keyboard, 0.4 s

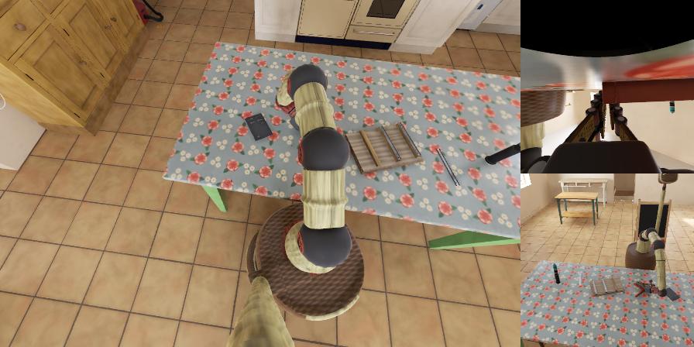R 293 829 527, 64 28 -71, 74 0 67, 5. Base. Camera 1623, 0 92 40, 100 0 0

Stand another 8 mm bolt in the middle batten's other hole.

> r15 x3
